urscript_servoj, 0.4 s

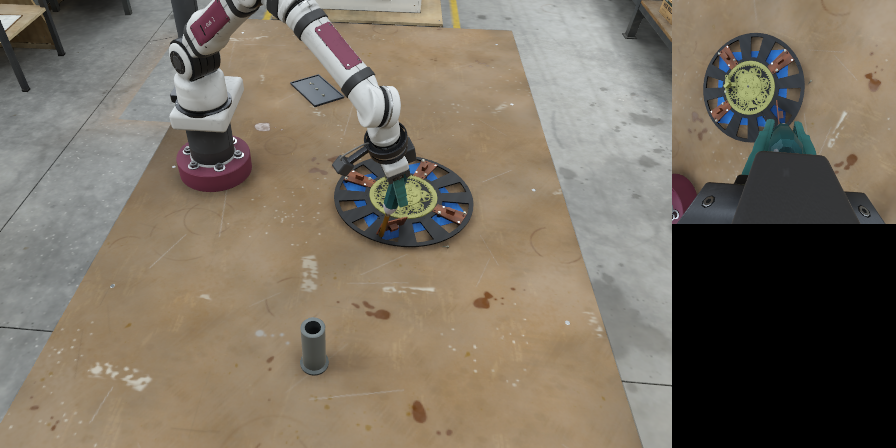R joints 38 42 79 3 75 -92, 426 -219 909, 20 31 -93, 39 -90 -22, 28. Camera 385 -996 1563, -7 72 -69, 100 10 0
servoj([0.6621, 0.7359, 1.3709, 0.0561, 1.3085, -1.6081])
rq_move(166)

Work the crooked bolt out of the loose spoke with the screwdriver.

servoj([0.6313, 0.5905, 1.6077, 0.1530, 1.0553, -1.5819])
rq_move(255)
